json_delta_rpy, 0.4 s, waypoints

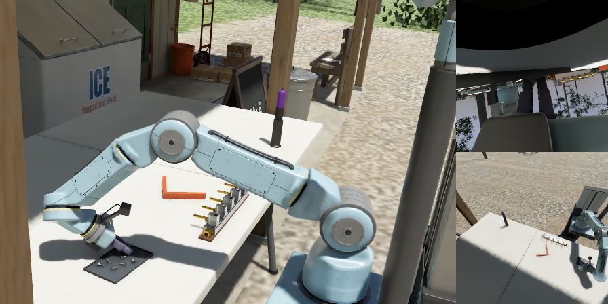R 562 66 18, -60 -47 -65, 62 -79 0, 8. Base. Camera -12 1024 720, 31 -88 -36, -93 -36 9

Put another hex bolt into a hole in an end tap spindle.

{"arm": {"position": {"x": -25.4, "y": -35.6, "z": 64.0}, "rotation": {"roll": 11.1, "pitch": -2.7, "yaw": 2.7}, "grip": 0.00}, "base": {"forward": 0.0, "left": -0.2, "turn_left": 0.0}}
